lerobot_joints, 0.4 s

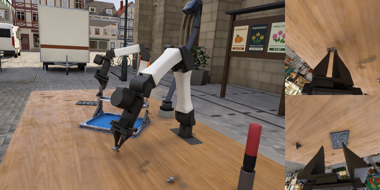R joints -23 -10 115 56 89 -3, 306 -403 116, 32 -11 -94, 33 94 0, 56. L joints -22 14 109 35 81 33, 432 393 47, 41 -1 -91, -72 61 -33, 12. Camera 655 1112 408, -39 -90 -21, -92 39 5
{"right_j1.pos": -23.0, "right_j2.pos": -10.2, "right_j3.pos": 114.9, "right_j4.pos": 55.5, "right_j5.pos": 88.5, "right_j6.pos": -3.5, "right_grip.pos": 75, "left_j1.pos": -21.7, "left_j2.pos": 13.8, "left_j3.pos": 108.5, "left_j4.pos": 35.0, "left_j5.pos": 80.8, "left_j6.pos": 32.5, "left_grip.pos": 17}

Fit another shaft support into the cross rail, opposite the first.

{"right_j1.pos": -23.0, "right_j2.pos": -10.2, "right_j3.pos": 114.9, "right_j4.pos": 55.5, "right_j5.pos": 88.5, "right_j6.pos": -3.5, "right_grip.pos": 75, "left_j1.pos": -18.9, "left_j2.pos": 18.8, "left_j3.pos": 103.7, "left_j4.pos": 45.7, "left_j5.pos": 72.8, "left_j6.pos": 38.3, "left_grip.pos": 10}
